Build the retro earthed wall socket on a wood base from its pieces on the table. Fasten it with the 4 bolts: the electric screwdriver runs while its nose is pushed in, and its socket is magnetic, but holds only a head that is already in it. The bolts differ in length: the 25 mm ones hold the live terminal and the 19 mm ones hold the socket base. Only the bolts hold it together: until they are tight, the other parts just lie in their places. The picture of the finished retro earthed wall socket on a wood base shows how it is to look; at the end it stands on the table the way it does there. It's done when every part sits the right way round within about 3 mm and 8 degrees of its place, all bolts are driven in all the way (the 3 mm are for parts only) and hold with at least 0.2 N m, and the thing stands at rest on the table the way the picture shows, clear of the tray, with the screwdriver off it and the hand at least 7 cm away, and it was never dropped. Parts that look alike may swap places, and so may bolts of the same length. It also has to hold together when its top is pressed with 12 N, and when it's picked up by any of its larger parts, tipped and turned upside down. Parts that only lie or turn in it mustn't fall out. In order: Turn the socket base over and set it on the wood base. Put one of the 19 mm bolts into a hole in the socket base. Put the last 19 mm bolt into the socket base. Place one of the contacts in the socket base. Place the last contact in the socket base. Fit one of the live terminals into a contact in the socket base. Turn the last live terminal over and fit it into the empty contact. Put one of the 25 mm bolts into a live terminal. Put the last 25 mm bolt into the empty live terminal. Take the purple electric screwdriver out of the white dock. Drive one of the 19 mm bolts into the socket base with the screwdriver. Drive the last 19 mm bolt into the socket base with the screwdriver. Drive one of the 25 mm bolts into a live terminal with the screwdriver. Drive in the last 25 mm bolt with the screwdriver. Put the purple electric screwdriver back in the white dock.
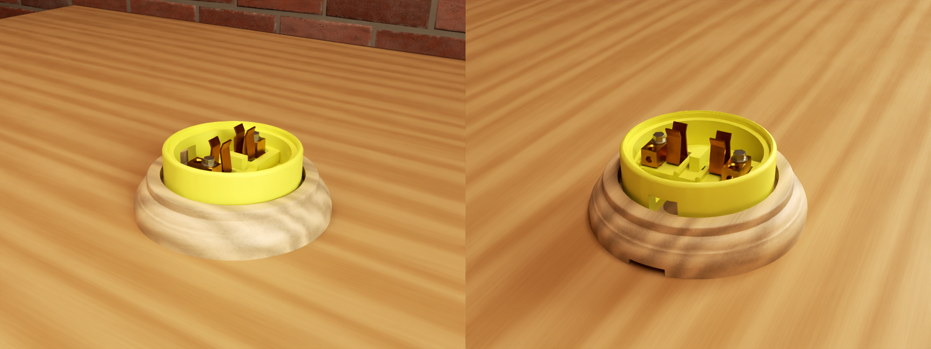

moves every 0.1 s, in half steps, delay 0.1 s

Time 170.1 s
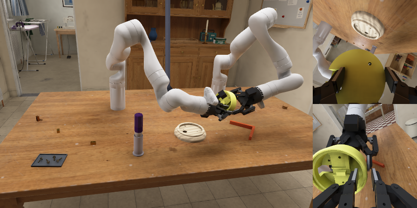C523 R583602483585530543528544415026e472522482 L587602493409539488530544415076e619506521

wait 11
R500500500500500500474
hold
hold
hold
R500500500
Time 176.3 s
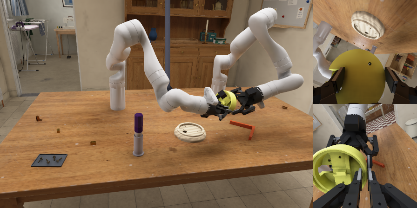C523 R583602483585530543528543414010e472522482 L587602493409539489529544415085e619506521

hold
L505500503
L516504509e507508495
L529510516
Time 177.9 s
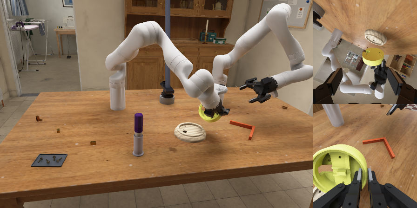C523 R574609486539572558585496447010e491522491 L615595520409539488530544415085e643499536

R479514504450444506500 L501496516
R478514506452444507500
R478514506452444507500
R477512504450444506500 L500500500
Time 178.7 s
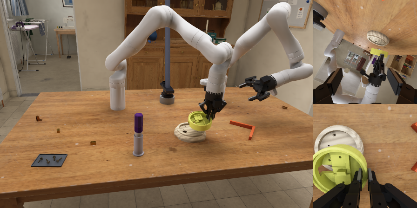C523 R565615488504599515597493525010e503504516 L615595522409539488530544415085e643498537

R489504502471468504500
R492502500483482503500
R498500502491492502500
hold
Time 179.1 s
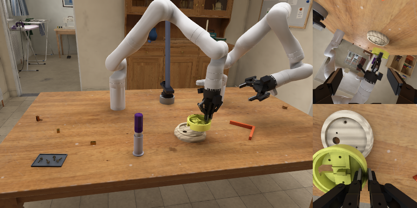C523 R564615488501600500591499541010e504499524 L615595522409539488530544415085e643499537

R502498502
hold
hold
hold
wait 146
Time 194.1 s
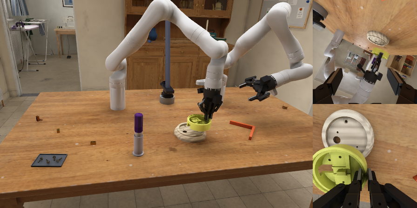C523 R564615488501600500591499541010e504499524 L615595522409539488530544415085e643498537

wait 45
R496504507
R490510520
R482520539500498500500
R475528554500496502500
R473534554
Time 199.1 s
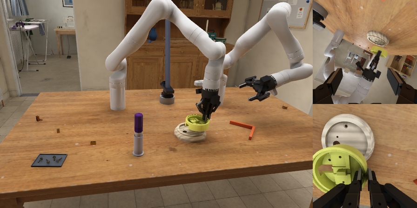C523 R560619495501600500591499542010e503496527 L615595522409539488530544415085e643498537

R478532540
R487528522
R496522511
R499514504
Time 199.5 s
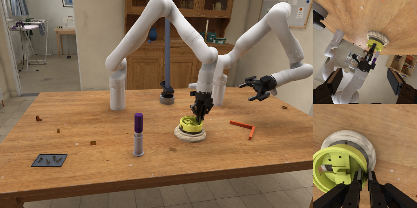C523 R558625501500600500591500542010e503496529 L615595522409539488530544415085e643498537

R500506500
hold
hold
R500500500
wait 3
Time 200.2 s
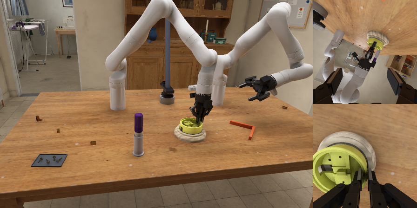C523 R558627501500600500591500542010e504496528 L615595522409539488530544415085e643498537

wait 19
R500500500
R500502500
R500504500
hold
hold
R500500500
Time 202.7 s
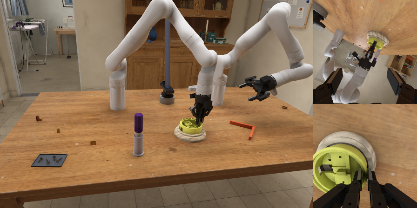C523 R558628501500600500591500542010e504497528 L615595522409539488530544415085e643498537

hold
R500502500
R500502500
R500506500
R500506500
R498508500
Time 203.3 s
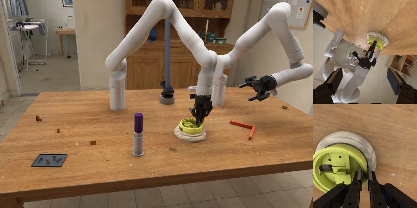C523 R558629501500600500591500542010e505497528 L615595522409539488530544415085e643498537

R500506500
hold
R500502500
R500502500
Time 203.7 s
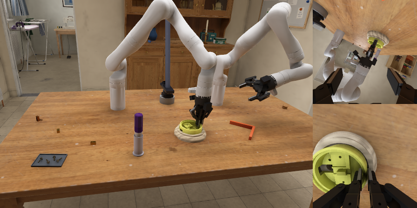C523 R558630501500600500591500542010e505498527 L615595522409539488530544415085e643498537

hold
hold
R498502502502500500500
hold
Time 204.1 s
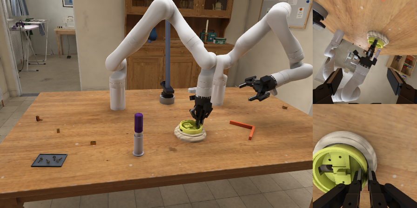C523 R558630501500600500591500542010e505498528 L615595522409539488530544415085e643498537

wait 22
R500502500502500500514
hold
hold
hold
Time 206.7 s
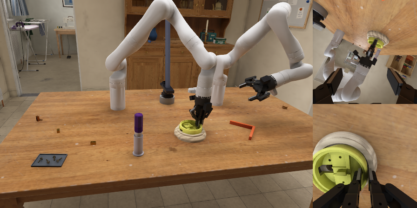C523 R557631501499600501591500542025e505498527 L615595522409539488530544415085e643498537

R502494498
R502482500
R502468500
R502450500
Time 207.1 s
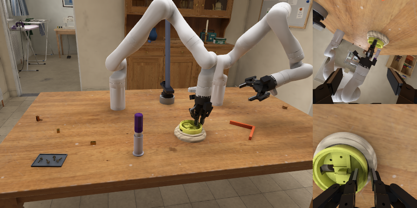C523 R557627501500600501591500542024e504497528 L615595522409539488530544415085e643498537

R500444500
R500450500e484480517
R500466500
R502482500
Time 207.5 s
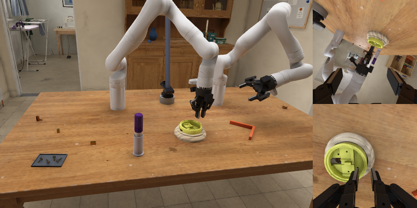C523 R557617502500600501591500542024e500493531 L615595522409539488530544415085e643498537

hold
hold
hold
hold
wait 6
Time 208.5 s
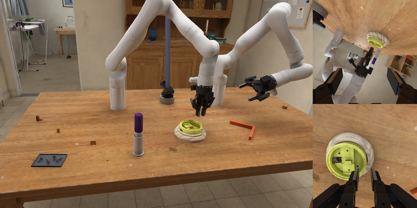C523 R558616501500600501591500542024e500492531 L615595522409539488530544415085e643498537

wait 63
R498498500
R491488492500508502500
R483476484499520504500
R471460474501536506500
R460448467504550509503
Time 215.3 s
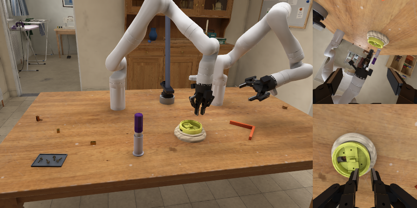C523 R554612499497600501596502529024e499491532 L615595522409539488530544415085e643498537

R452436456502562511500
R450436455502566511500
R450446453502566513500
R451456449502568513495
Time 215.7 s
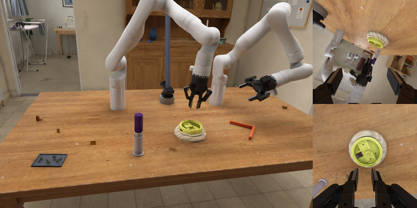C523 R544599489491599505598510484027e495489531 L615595522409539488530544415085e643498537

R455464450500568512500e509510487
R451468447497566514500
R449470449497566514500
R447472451497568514500
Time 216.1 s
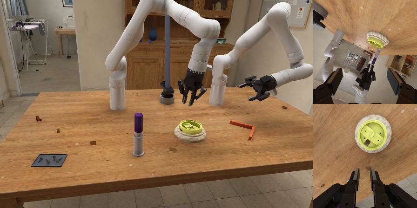C523 R532591477485598510573518434022e496491528 L615595522409539488530544415085e643498537

R446474453495566513500
R447476457493566513500
R445478458493566513503
R445482460493566513500
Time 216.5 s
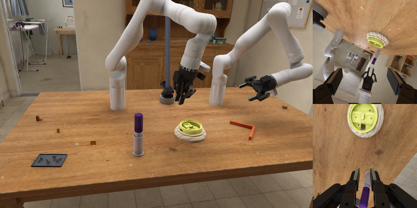C523 R522586470482598513538519409022e495493523 L615595522409539488530544415085e643498537

R445484460491566513500e499510484
R444484462489566512495
R444484462490566510500
R444488464492566511500
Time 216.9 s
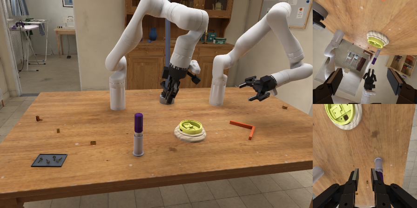C523 R510582462481597516489514402025e494494520 L615595522409539488530544415085e643498537

R445488467492564511505
R443490468489564512500
R440490472489566512500e496506487
R438494473489566512500
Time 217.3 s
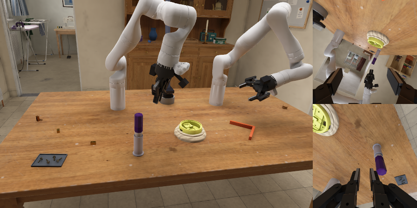C523 R498580455482597518443504418020e492496516 L615595522409539488530544415085e643498537

R440494474490566510500
R440496476488566510503
R440496476488566510503
R441496478490564510497
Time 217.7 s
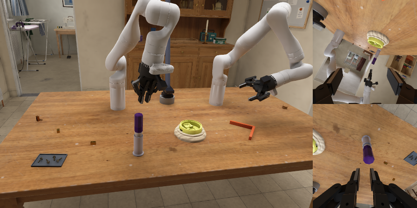C523 R486579450484597519411494454023e489497512 L615595522409539488530544415085e643498537

R439498480490566510500
R440502482490566510500e495508487
R440502484488566510500
R442504486490566510500
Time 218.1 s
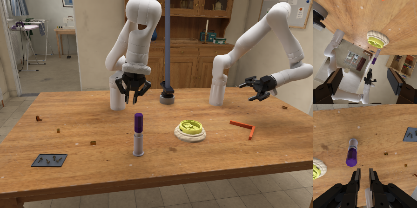C523 R472579446486597519402484508018e487498509 L615595522409539488530544415085e643498537

R442502486490566508500
R442506486490566508500
R443506489488566508500
R443508491488566508503e495508487
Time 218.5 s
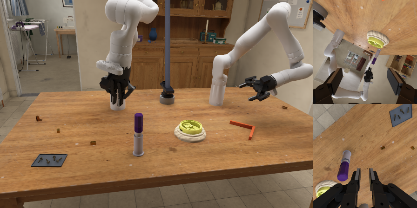C523 R461580443489598518415481549018e484499506 L615595522409539488530544415085e643498537

R438508492490566508500
R442510493491566506500
R442510495491566506500
R441510498491566506495
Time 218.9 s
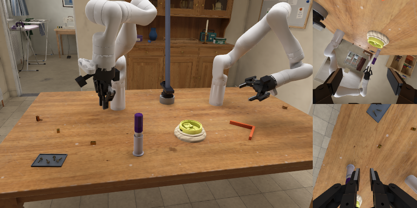C523 R449582441492598515450483585021e482501503 L615595522409539488530544415085e643498537

R443514501493566507500
R445514501493566507500e495514483
R447516502493566507505
R449518502491566504500
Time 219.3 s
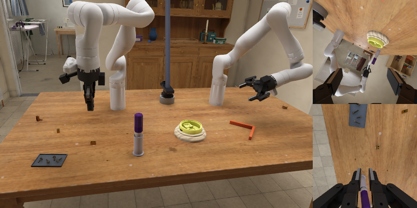C523 R437585441495599513497487599015e481503499 L615595522409539488530544415085e643498537

R445518501491566504500
R445518499493566505500e491520476
R445522497493568505500
R445524497493568503503
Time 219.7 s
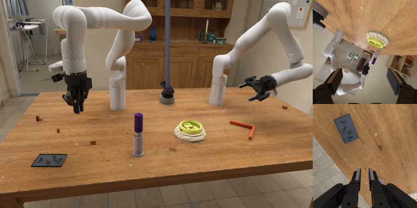C523 R426589441497600509545493589016e478507495 L615595522409539488530544415085e643498537

R444524495493566503500
R440526492495566503496
R443530489493566503500e473536464
R441536488494568501500
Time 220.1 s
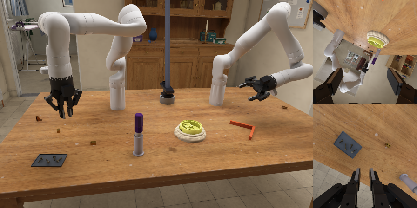C523 R413595439499600506582497557013e473513488 L615595522409539488530544415085e643498537

R444540487494568501500
R438540485494568501500
R440546484494566501500e462546464
R438552485496566501500
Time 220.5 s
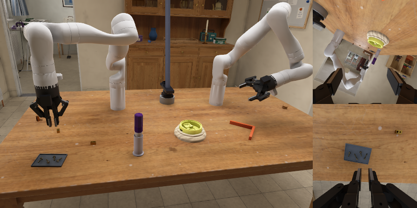C523 R399605436501600502600499505014e465522480 L615595522409539488530544415085e643498537

R450562486496554501503
R462566488496540501500
R481560494498524500500
R495544497498510500497
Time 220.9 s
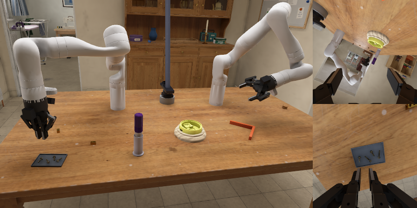C523 R392617434501600501598499479017e459531475 L615595522409539488530544415085e643498537

R500522498
hold
hold
hold
hold
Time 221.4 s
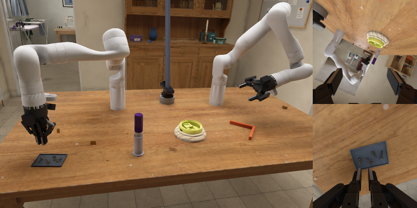C523 R392620434501600500598499479013e459532474 L615595522409539488530544415085e643498537

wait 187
R500502500500500500503
R496510497500500500503
R493524495500498500497e494522491
R484544489
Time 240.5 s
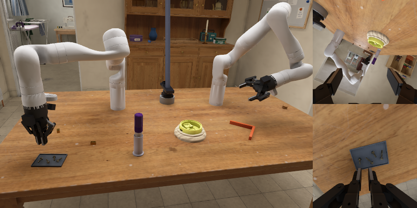C523 R392621433501600499598499479016e459534473 L615595522409539488530544415085e643498537

R479562482
R479564482
R488554487
R493536493
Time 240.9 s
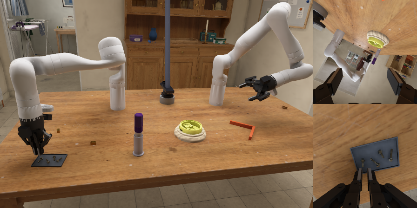C523 R388633430501600500598499480010e454542470 L615595522409539488530544415085e643498537

R498524498
R500518500
R502512500
R506506499
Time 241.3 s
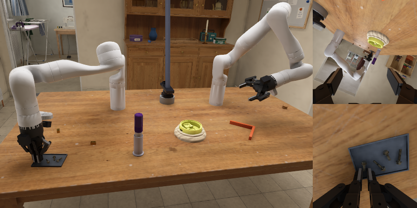C523 R387638430501600500598499480010e454544469 L615595522409539488530544415085e643498537

R509502498
R511502498
R504504501e507510497
R502504500
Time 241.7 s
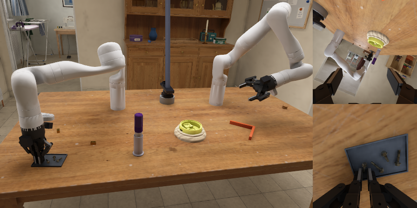C523 R389639430501600499598499480010e456545469 L615595522409539488530544415085e643498537

R500504500
hold
hold
hold
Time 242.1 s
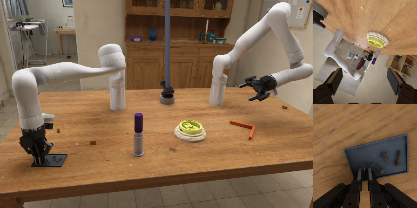C523 R389639429501600499598499480010e456545469 L615595522409539488530544415085e643498537

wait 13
R500500500500500500495
R500500500500500500495
hold
hold
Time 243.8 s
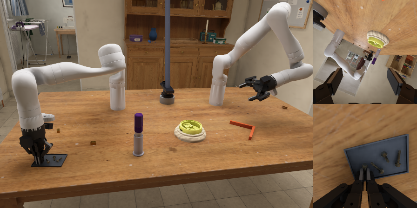C523 R389639429501600499598499480004e456545469 L615595522409539488530544415085e643498537

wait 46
R500498500
R500488500
R500472500
R498456498
R500452498
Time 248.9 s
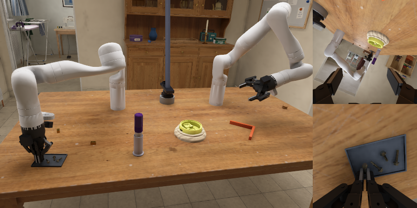C523 R389635430501600499598499480004e456542470 L615595522409539488530544415085e643498537

R500460500
R500472502
hold
hold
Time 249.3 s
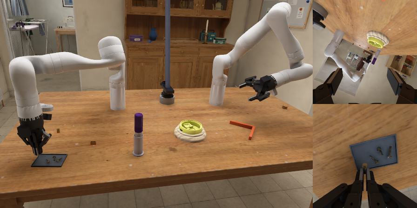C523 R389628429501600499598499480004e455538471 L615595522409539488530544415085e643498537

R500500500
hold
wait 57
R502498502500498500500
R511492506500490500500
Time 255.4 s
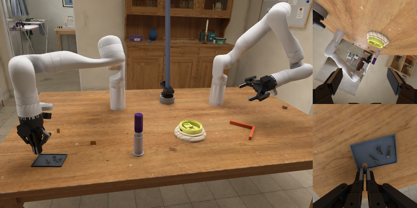C523 R389628430501600500598499480004e455538471 L615595522409539488530544415085e643498537

R525480509498480498500
R544466515499464496500e524448523
R559456522499450496500e529426536
R570448528499440496500e526402552
